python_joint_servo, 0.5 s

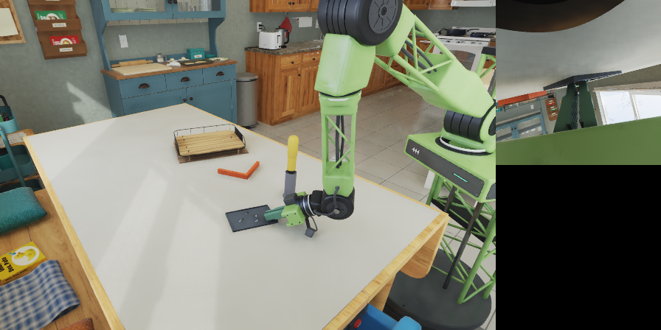R joints -17 58 131 -132 66 8, 790 60 12, 73 -48 -50, 55 83 0, 6. Torso joints 651. Base. Camera 991 804 600, -17 -87 -47, -98 20 -1
arm.servo_j([-0.303, 1.018, 2.288, -2.304, 1.159, 0.141])
arm.gripper.move(0.006)
torso.move(0.651)
base.move(0.000, 0.000, 0.000)

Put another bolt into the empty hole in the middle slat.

arm.servo_j([-0.305, 0.944, 2.304, -2.283, 1.120, 0.093])
arm.gripper.move(0.000)
